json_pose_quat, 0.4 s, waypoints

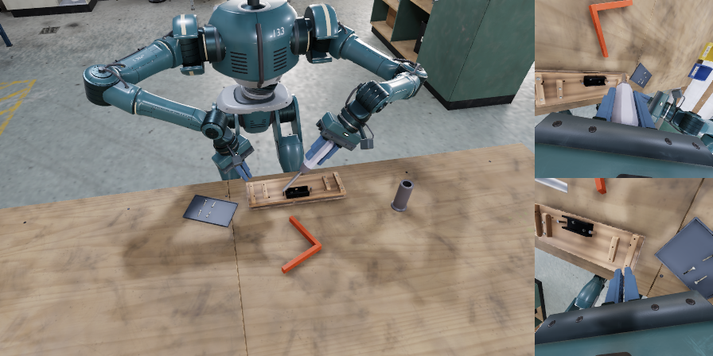R 387 -87 92, 2 34 -94, 47 -83 -29, 5. L 480 95 217, 1 -60 -80, 0 -80 60, 29. Base. Camera 1138 -128 819, -70 10 -70, 16 99 -2
{"right": {"position": [0.387, -0.087, 0.092], "rotation": [0.165, -0.956, -0.238, -0.050], "gripper": 0.005}, "left": {"position": [0.480, 0.095, 0.217], "rotation": [0.316, 0.949, 0.002, 0.003], "gripper": 0.029}, "base": [0.000, 0.000, 0.000]}

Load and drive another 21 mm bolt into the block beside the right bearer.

{"right": {"position": [0.392, -0.146, 0.072], "rotation": [0.073, -0.997, 0.017, -0.007], "gripper": 0.009}, "left": {"rotation": [0.314, 0.949, 0.002, 0.003], "gripper": 0.000}}
